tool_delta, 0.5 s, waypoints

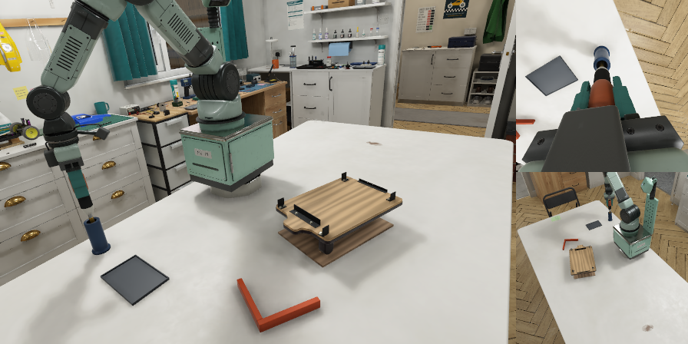R -476 329 702, 0 100 0, -55 0 84, 34. Camera 517, -3 41 91, 100 8 0

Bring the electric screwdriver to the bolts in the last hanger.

R490489422500500500490
